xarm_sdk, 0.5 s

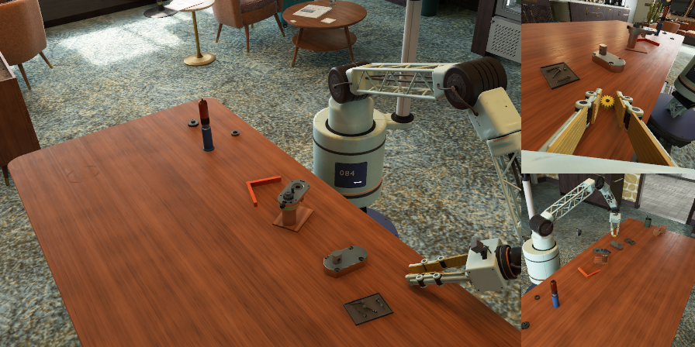R 763 137 28, -32 -80 -50, -93 37 0, 32. Base. Camera 1876 -179 1161, -82 -8 -57, -6 100 -6
arm.set_servo_cartesian([763.5, 137.5, 27.6, 179.8, -59.8, -111.8])
arm.set_gripper_position(157)
base.move(0.0, 0.0, 0.0)

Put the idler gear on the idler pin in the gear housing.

arm.set_servo_cartesian([763.5, 137.5, 28.6, 179.9, -59.8, -111.8])
arm.set_gripper_position(247)
